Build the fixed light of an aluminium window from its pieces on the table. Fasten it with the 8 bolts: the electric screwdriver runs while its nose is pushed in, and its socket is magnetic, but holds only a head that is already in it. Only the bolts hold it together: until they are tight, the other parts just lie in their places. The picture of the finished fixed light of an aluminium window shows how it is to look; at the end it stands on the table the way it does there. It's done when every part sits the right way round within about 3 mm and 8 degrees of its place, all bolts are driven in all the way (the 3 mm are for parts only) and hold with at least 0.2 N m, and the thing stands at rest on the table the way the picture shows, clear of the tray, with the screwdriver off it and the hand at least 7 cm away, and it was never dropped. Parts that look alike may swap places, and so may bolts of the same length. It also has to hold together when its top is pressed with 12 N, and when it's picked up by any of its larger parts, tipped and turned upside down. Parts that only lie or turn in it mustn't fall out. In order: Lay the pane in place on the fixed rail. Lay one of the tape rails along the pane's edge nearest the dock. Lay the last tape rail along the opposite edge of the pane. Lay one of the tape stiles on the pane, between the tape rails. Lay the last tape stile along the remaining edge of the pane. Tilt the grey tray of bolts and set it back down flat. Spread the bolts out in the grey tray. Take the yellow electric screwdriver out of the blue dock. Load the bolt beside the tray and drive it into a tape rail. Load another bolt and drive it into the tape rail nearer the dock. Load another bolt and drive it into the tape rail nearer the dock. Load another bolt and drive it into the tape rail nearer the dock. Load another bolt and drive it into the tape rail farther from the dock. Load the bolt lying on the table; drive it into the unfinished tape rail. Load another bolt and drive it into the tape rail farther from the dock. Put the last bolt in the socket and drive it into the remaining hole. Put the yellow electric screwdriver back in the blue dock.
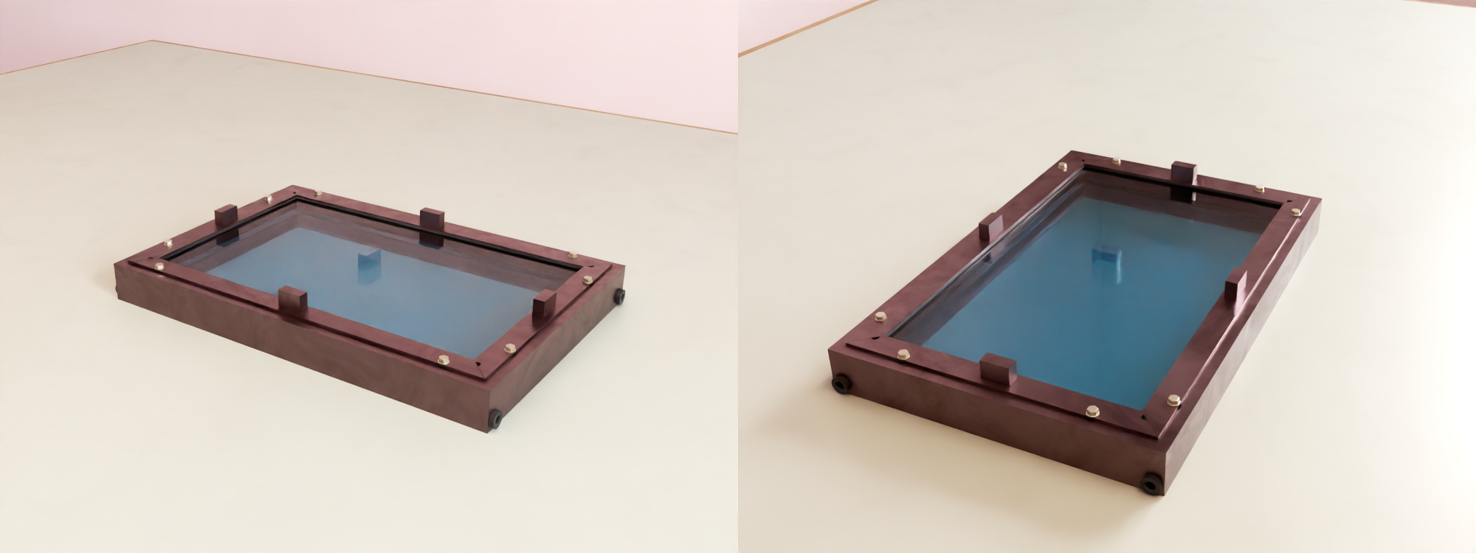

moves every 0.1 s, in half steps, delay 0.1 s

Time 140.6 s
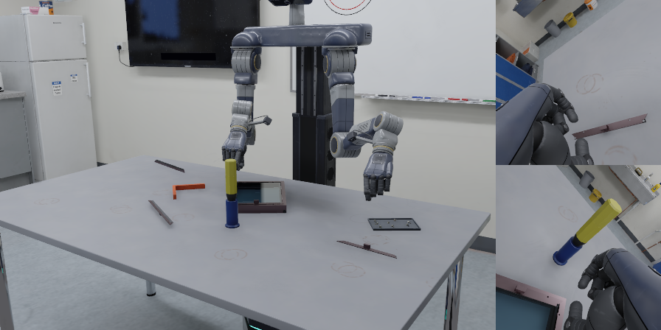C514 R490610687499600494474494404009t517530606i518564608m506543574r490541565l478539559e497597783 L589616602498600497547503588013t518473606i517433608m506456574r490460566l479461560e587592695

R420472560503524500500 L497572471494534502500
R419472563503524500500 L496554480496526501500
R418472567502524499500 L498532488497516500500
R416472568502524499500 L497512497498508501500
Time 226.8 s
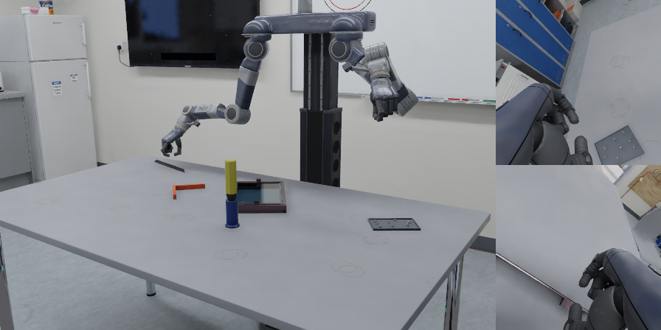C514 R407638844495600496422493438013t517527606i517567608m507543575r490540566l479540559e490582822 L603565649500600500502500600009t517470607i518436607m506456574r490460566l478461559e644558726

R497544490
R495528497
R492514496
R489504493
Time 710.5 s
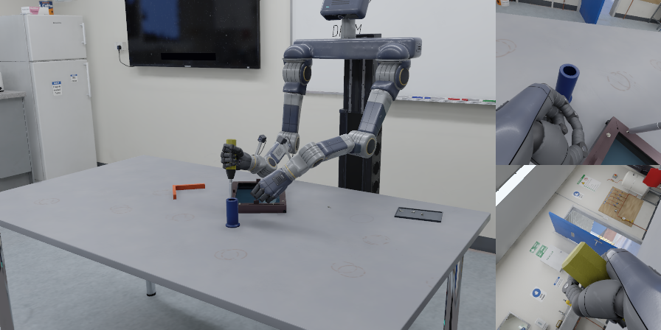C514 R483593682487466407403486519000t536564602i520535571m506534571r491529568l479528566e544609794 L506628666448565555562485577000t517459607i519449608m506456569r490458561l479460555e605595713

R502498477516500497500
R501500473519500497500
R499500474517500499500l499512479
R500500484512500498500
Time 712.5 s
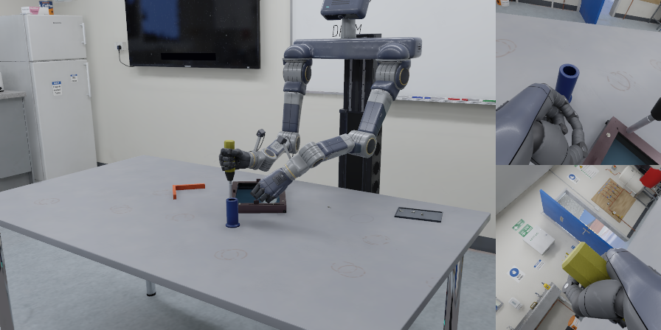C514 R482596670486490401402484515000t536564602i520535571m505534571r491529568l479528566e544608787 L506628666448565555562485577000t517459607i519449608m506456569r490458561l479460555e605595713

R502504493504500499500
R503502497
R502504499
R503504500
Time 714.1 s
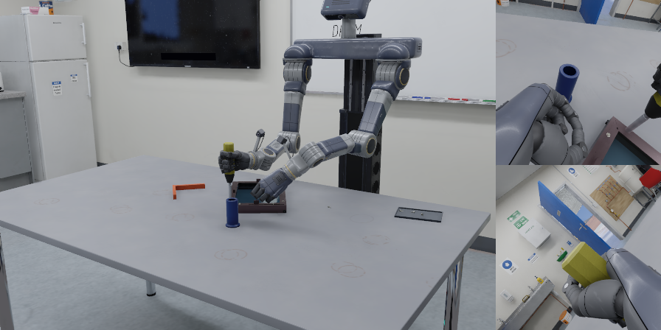C514 R482599668486496401402484514000t536564602i520535571m506534571r491529568l480528566e544607785 L506628666448565555562485577000t517459607i519449608m506456569r490458561l479460555e605595713

hold
R504506502
hold
hold
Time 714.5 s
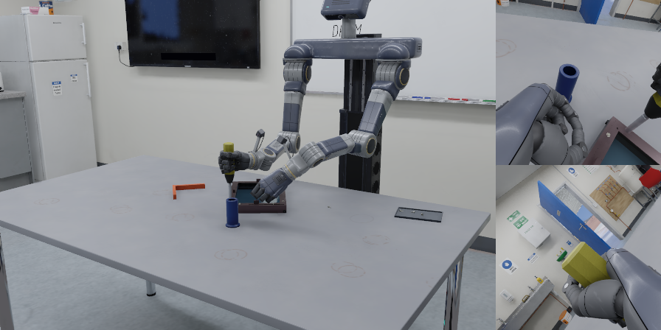C514 R482599668486496401402484514000t536564602i520535571m506534571r491529568l480528566e544607785 L506628666448565555562485577000t517459607i519449608m506456569r490458561l479460555e605595713

R501506502
hold
Rm500512486l498512480
hold
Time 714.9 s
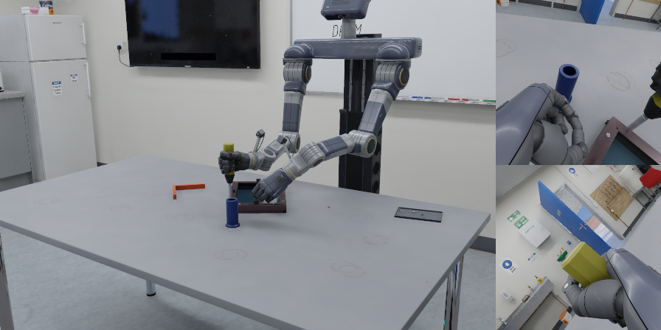C514 R482599668486497401402484514000t536564602i520535571m506534571r491529568l480528566e544607785 L506628666448565555562485577000t517459607i519449608m506456569r490458561l479460555e605595713

hold
R503504503
hold
hold
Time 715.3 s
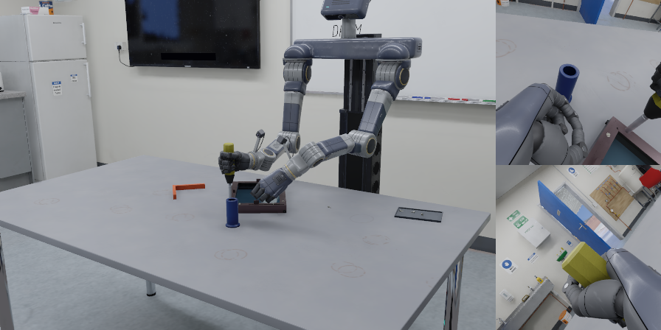C514 R482599668486497401402484514000t536564602i520535571m506534571r491529568l480528566e544607785 L506628666448565555562485577000t517459607i519449608m506456569r490458561l479460555e605595713

hold
hold
hold
hold
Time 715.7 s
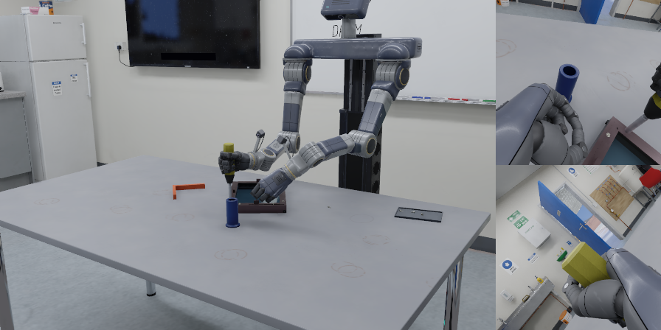C514 R482599668487496401402484514000t536564602i520535571m506534571r491529568l480528566e544607785 L506628666448565555562485577000t517459607i519449608m506456569r490458561l479460555e605595713

hold
Rm499511485
hold
hold
hold
hold
hold
hold
Rl498512479
Ri501510482
hold
hold
hold
hold
hold
hold
Rm500512486
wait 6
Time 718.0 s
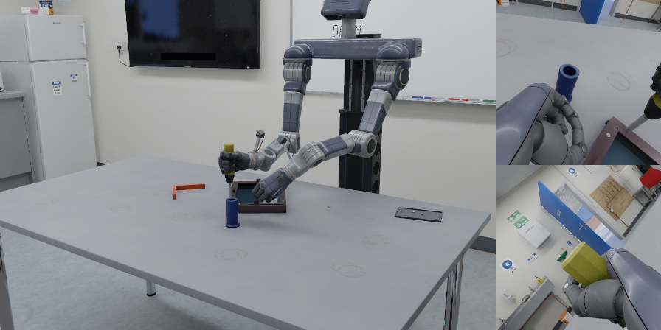C514 R482599668486496401402484514000t536564602i520535571m506534571r491529568l479528566e544607785 L506628666448565555562485577000t517459607i519449608m506456569r490458561l479460555e605595713

hold
hold
hold
hold
hold
Rl499512479
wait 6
Rl498512479
hold
Rm499511485
hold
hold
hold
R503502503 L508498501499502498500
R502494506 L524496501495504497500
R503488510 L548496501490506495500
R506482508 L572496502488508495500
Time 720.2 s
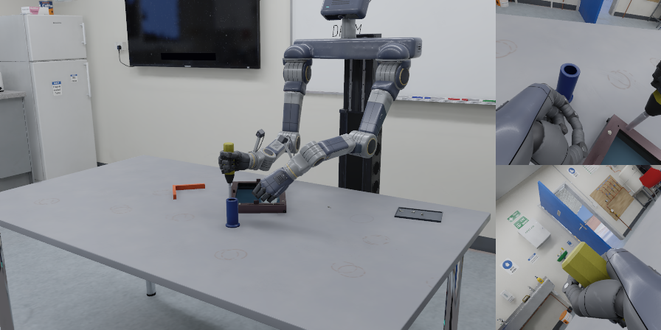C514 R482598668486496401402484514000t536564602i520535571m505534571r491529568l479528566e544607785 L508627666450567555563485576000t517459607i519449608m506456569r490458561l479460555e606596713

R518472503497496500500 L592494504485510492500
R540460498499492498500 L603494505482512491500
R560458494502490499500 L608494503482514491500
R578454490502486499500 L605494500484514490500
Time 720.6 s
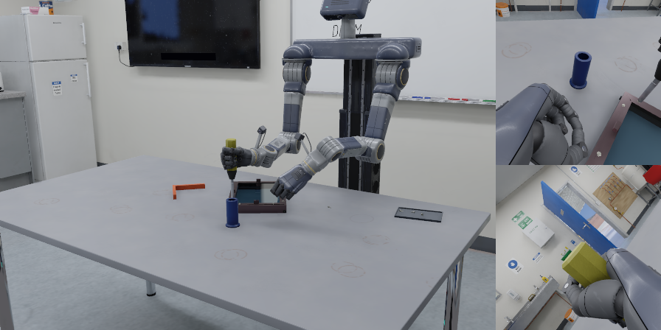C514 R486594668490494401402485511000t536564602i520535571m505534571r491529568l479528566e546608787 L527627666457575550567490573000t517459607i519449608m506456569r490458561l479460555e616603718

R583452487500484500500e511502507 L602492497483512489500
R582450486501482502500 L602490497481512490500
R579450485501482502500 L605490498482514491500
R582450486500482500500 L604494499484514490500
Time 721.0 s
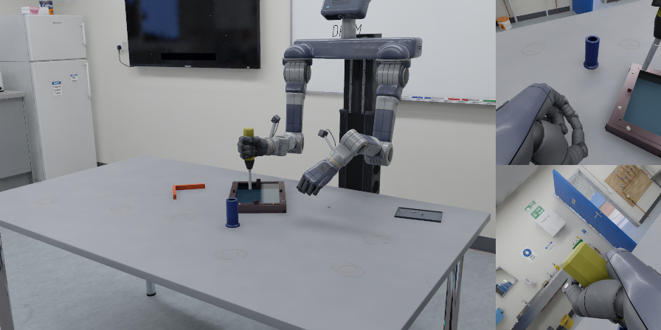C514 R503584665501494400401485500000t536564602i520535571m505534571r491529568l479528566e549609789 L550626665467585542573495568000t517459607i519449608m506456569r490458561l479460555e625607723

R585452486502484499500m500512486 L603496502483514489500
R589456488500486497500 L605494503483514489500
R593462487499486498500 L605494503482514491500
R595468488497488497500 L606494505482512491500
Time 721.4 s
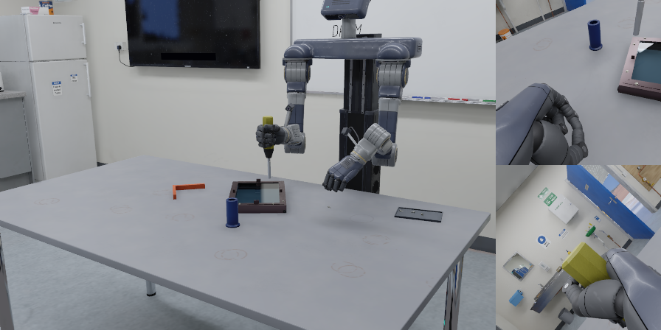C514 R522574662513493401402486488000t536564602i520535571m505534571r491529568l479528566e551609787 L573625665477592533579498561000t517459607i519449608m506456569r490458561l479460555e632609728

R596468490496490495500 L608494503483512489500
R596470490496492495500 L606490502483514489500
R593472489498494494500 L602490500484514490500
R587474492496494493500 L601496501484512490500
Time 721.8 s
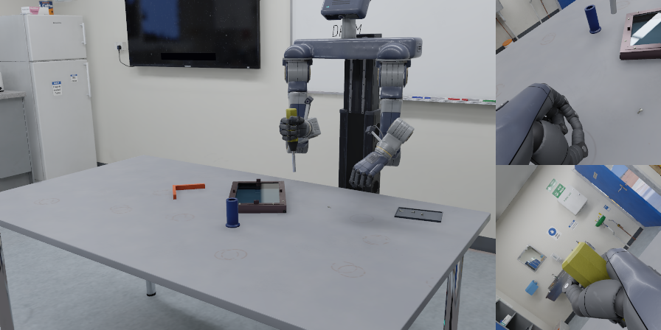C514 R546566659521489403403489480000t536564602i520535571m505534571r491529568l479528566e554607782 L599623665487597520585500553000t517459607i519449608m506456569r490458561l479460555e636610733

R574480495498494494500 L602500500481512490500t500499499i500501499r500501501l500500501
R553484497497496497500 L605500498483514489500t500502499i500498500m500500502r500500502l500500502
R531488500 L604502493488518492500t500505500i499494500r500500502l500501503
L601510486498526494500t500506500i499492500m500500502r500500502l500502503
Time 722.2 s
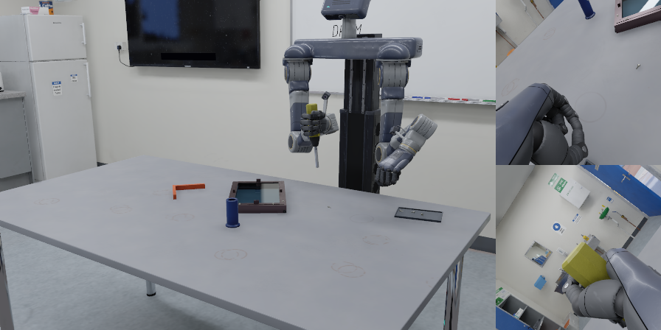C514 R560563657524486404403492477000t536564602i520535571m505534571r491529568l479528566e556606779 L619623664495599509589501546000t517459606i519449607m506456569r490459562l479460556e637610733

R501498502 L585518480506530498500m500500502r500500502l500501503e530486436
L557522475513530500500m500500502r500500502e558484441
L540526476518530500500m500500502r500500502e577478448
L534530479520528502500m500500502r500501501e577472451
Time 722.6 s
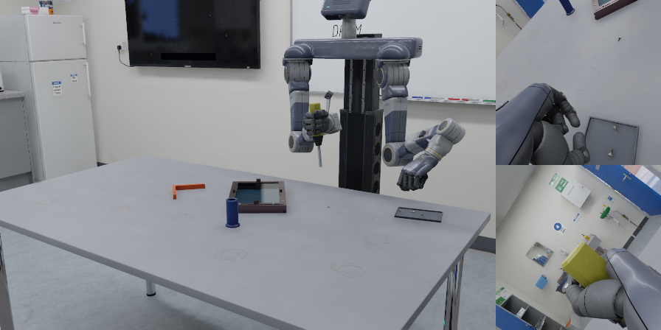C514 R561562657524485404403492477000t536564602i520535571m505534571r491529568l479528566e556606779 L637627659498599512597499526001t517465606i518441607m507456572r490459565l479461560e644608722

L533538477523528502500r500501501e563464444
R500498503502500499500 L531546471525532502500
L522546476521526503500
L508540491
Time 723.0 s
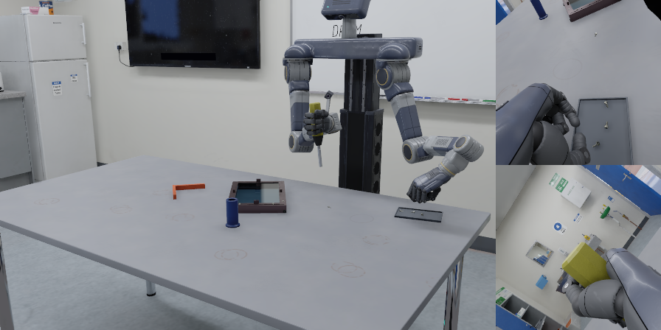C514 R561562657524485404403493477000t536564602i520535571m505534571r491529568l479528566e556606779 L645636654502595530600497503002t517465606i518441607m507457574r490460566l479461560e658600709

L501528502
L500510506
R500496506
hold
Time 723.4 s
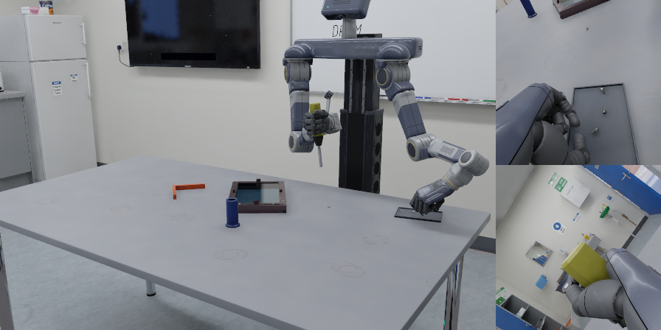C514 R561562657524485404403493477000t536564602i520535571m505534571r491529568l479528566e556606779 L646642653502594534600498498002t517465606i518441607m507457574r490460566l479461560e659598705

hold
Rm500511485
Ri502509482
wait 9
Ri501509482
hold
hold
hold
hold
hold
hold
hold
hold
L499506511500502500500
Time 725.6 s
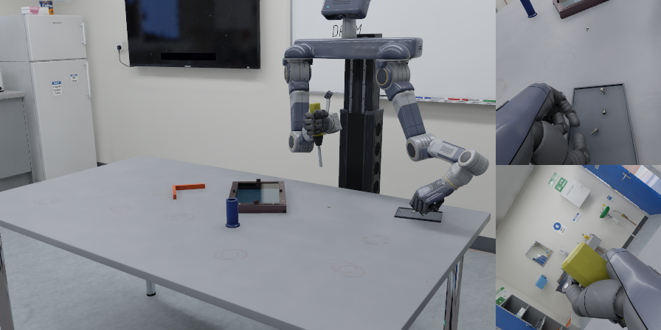C514 R561562657524485404403493477000t536564602i520535571m506534571r491529568l479528566e556606779 L646642653502594534600498498002t517465606i518441607m507457574r490460566l479461560e659598706

L499518524
L499522524
L502520514
Rr499514484 L501514507
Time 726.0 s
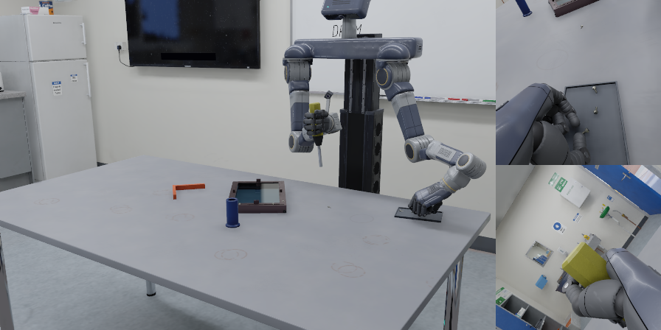C514 R561562657524485404403493477000t536564602i520535571m506534571r491529568l479528566e556606779 L646646656503594534600498497002t517465606i518441607m507457574r490460566l479461560e658600708

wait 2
Rm499512486
hold
Rr498514484
hold
L500502503
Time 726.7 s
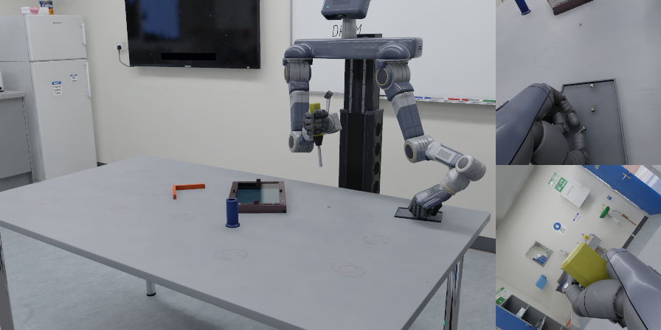C514 R561562657524485404403493477000t536564602i520535571m505534571r491529568l479528566e556606779 L646647656503594534600498497002t517465606i518441607m507457574r490460566l479461560e658600709

hold
L500502503500502500500
Li500500501
Rm500512486
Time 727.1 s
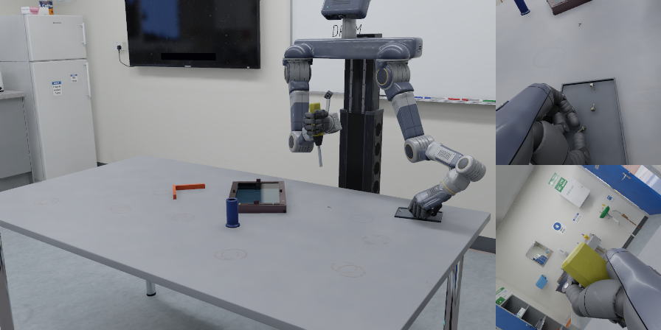C514 R561562657524485404403493477000t536564602i520535571m505534571r491529568l479528566e556606779 L646648656503594534600498496002t518465606i518441607m507457574r490460566l479461560e658600709

Lt500500501
L501502504
hold
hold
Lt500501501
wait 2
Lt500496501i500505501
Lt500496500
L500502503
L500502503i501505500
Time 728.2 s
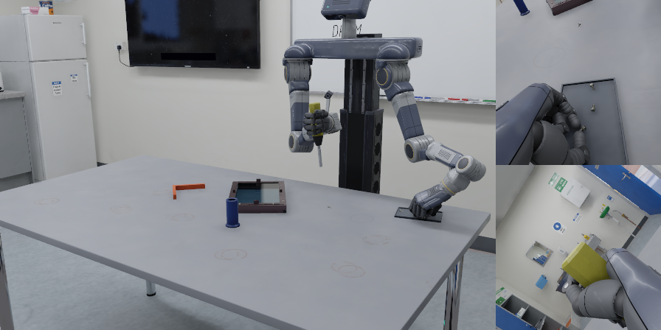C514 R561562657524485404403493477000t536564602i520535571m505534571r491529568l479528566e556606779 L646648656503594534600499496000t518462607i519444608m507456574r490460566l479461560e658600709

Lt500498500
Lt500497500
Lt500500499i500501499r500500499l500500499
Lm500500498r500500498l500500498
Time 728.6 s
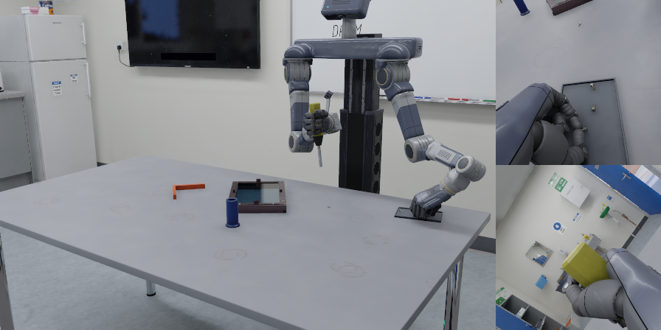C514 R561562657524485404403493477000t536564602i520535571m505534571r491529568l479528566e556606779 L646648656503594534600499496000t518460607i519448608m507456574r490460566l479461560e658600708

hold
Rm500511485 Lm500500498r500500498e489502499
Ll500499499
Rr498514484 Lt500497499i500503499m500500498r500499498l500499498
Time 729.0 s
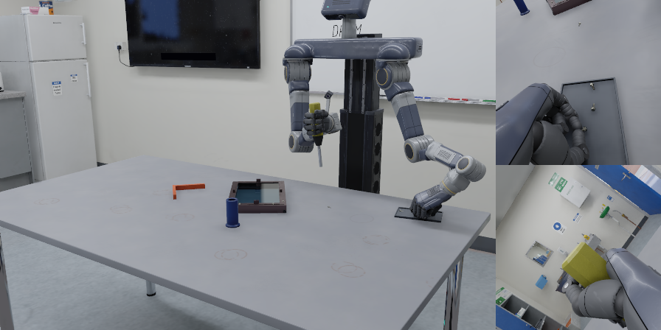C514 R561562657524485404403493477000t536564602i520535571m506534571r491529568l479528566e556606779 L646648656503594534600499496000t518461606i519448607m507456572r490460564l479461558e657600708

Lt500495498i500504498m500500497r500500497l501499497
L500494503i501504498m500500497r500500497
L500484503m500500497r500500497l501499498
L500476503m500500497r500500497l500500498
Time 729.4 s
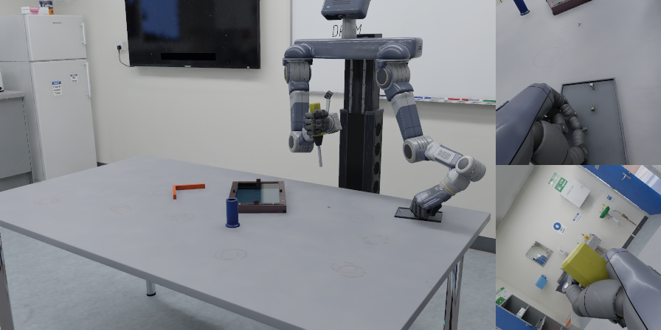C514 R561562657524485404403493477000t536564602i520535571m506534571r491529568l479528566e556606779 L646648656503594534600498496000t518461606i519448608m507456569r490460561l479460555e657600708

L500470503i501505497m500500497l500500498
L501476502m500500497r500499497l500500498
Lm500500497l500499498
L500498503
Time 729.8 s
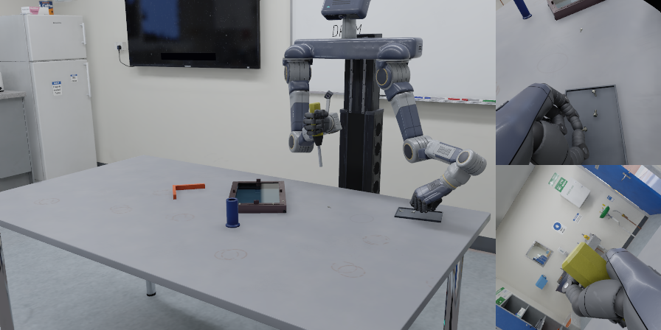C514 R561562657524485404403493477000t536564602i520535571m506534571r491529568l479528566e556606779 L646643656503594534600498496000t518461606i520448608m507456566r490459558l479460553e657600708

Lm500499498r499499499l500499499
Lt501495498
Lr499499499
Lr500499499
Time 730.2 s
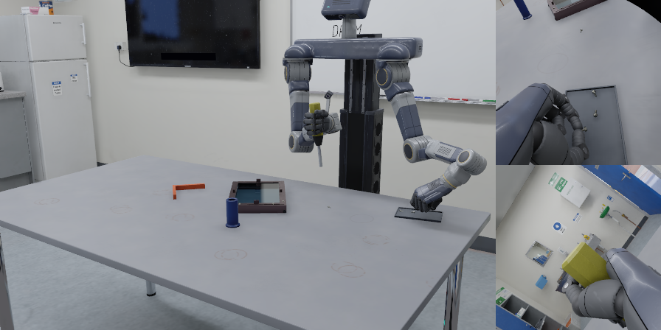C514 R561562657524485404403493477000t536564602i520535571m506534571r491529568l479528566e556606779 L646643656503594534600498496000t518461606i520448608m507455563r490458556l478458551e657600708

hold
hold
hold
L500506503
L500518503
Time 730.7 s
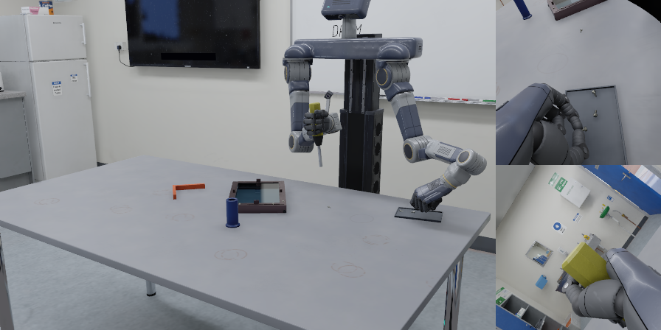C514 R561562657524485404403493477000t536564602i520535571m506534571r491529568l479528566e556606779 L646643656503594534600498496000t518461606i520448608m507455563r490457556l478458551e657600708

L498522504
L500518503
Rm499512486 L500510503
hold
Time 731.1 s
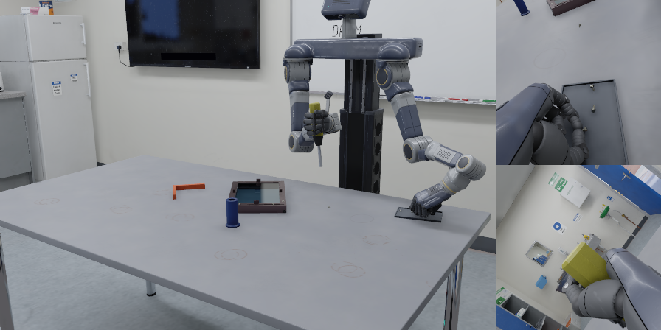C514 R561562657524485404403493477000t536564602i520535571m506534571r491529568l479528566e556606779 L646647656503594535600498496000t518461606i520448608m507455563r490457556l478458551e657600708

hold
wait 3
Lt500497498i500503498
Lt500499500i500501500
Lt500501500i500499500
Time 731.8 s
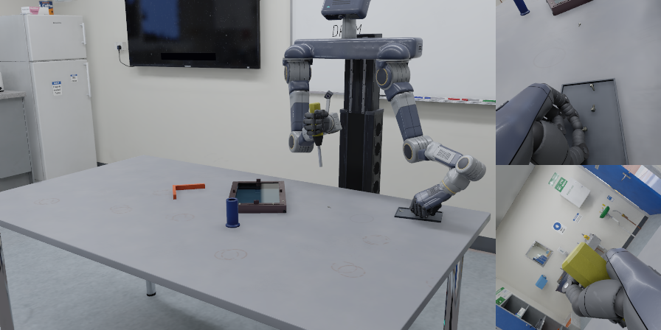C514 R561562657524485404403493477000t536564602i520535571m505534571r491529568l479528566e556606779 L646647656503594534600498496000t518461606i520448608m507455563r490457556l478458551e657600708

Lt500503500i500497500
Rm500512486 Lt500504500i500496500
Li499494500m500501504r500500503l500502502
Lm500502507r500501504l501502503
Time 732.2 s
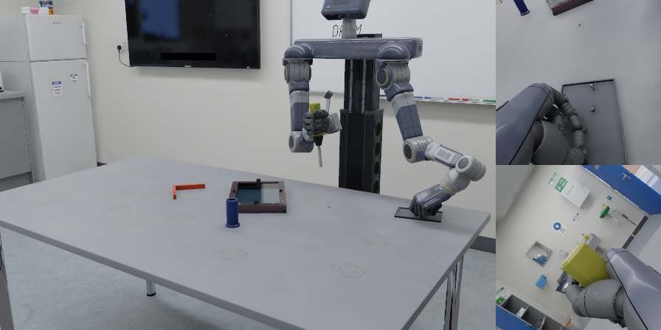C514 R561562657524485404403493477000t536564602i520535571m505534571r491529568l479528566e556606779 L646647656503594534600498496000t518463606i519445608m507455563r490457556l478458551e657600708

Lm500502508r500502507l501502506
Lm499500506l500500504
Lm499499504r500500504l500500502
Lm500500502r500500502l500500502
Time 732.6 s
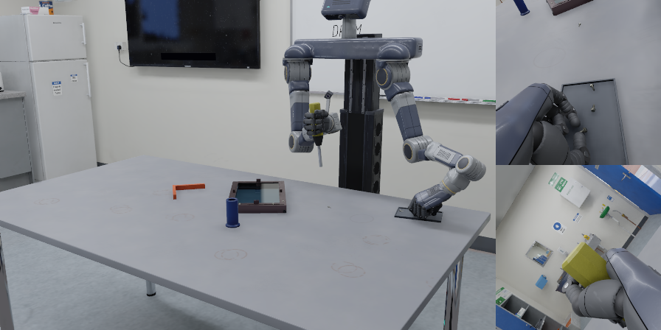C514 R561562657524485404403493477000t536564602i520535571m505534571r491529568l479528566e556606779 L646647656503594534600498496001t518465606i519441608m507457571r490459562l479461556e657600708

Lm500500502r500500502
hold
Lr500500502l500500502
Lr500501501
L500490497
L498478488
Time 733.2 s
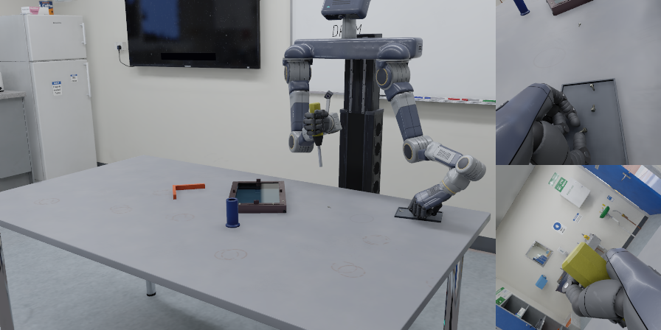C514 R561562657524485404403493477000t536564602i520535571m505534571r491529568l479528566e556606779 L646647656503594534600498496001t518465606i519441608m506457574r490459566l479461559e657600708

Rm500511485 L499470483
L500468484
L499476490
L499488498
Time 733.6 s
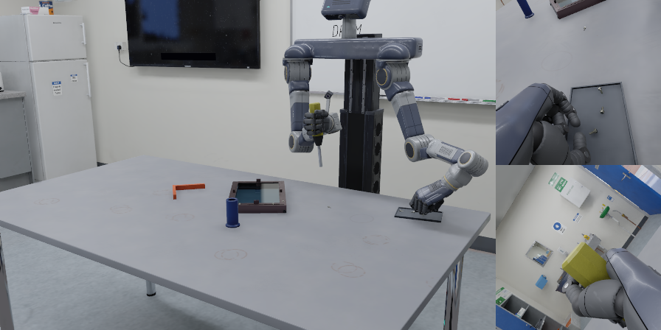C514 R561562657524485404403493477000t536564602i520535571m506534571r491529568l479528566e556606779 L646641652503594534600498496001t518465606i519441608m506457574r490460566l478461560e657598704

hold
L500498503
Rt497510494
hold
hold
hold
hold
Rl499512479
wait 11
Rl498512480
Rm499512486
hold
hold
hold
Rt498509494 L500488503500496500500
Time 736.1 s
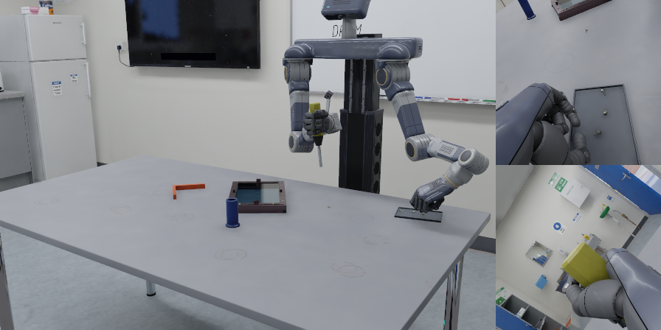C514 R561562657524485404403493477000t536564603i520535571m505534571r491529568l479528566e556606779 L646641652503594534600498496001t518465606i519441608m506457574r490460566l478461560e657598704

L500474506500492500500
L496474511499476498500e505514525
L491486518499454498500
L487494524500440500500
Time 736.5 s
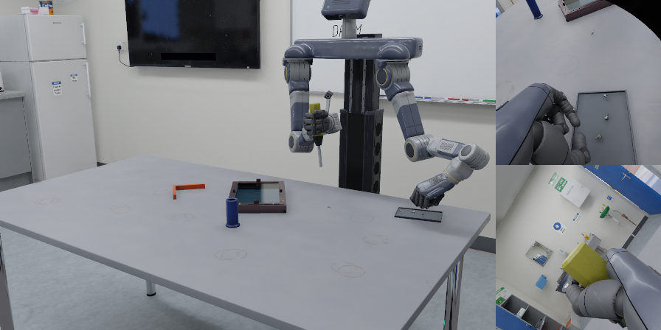C514 R561562657524485404403493477000t536564602i520535571m505534571r491529568l479528566e556606779 L646637653500594534600498505001t518465606i519441608m506457574r490460566l478461560e658599707

Rm500512486 L486498527500434500500
L489498527500432500500
L489498530498432501500
L486498530498432501500
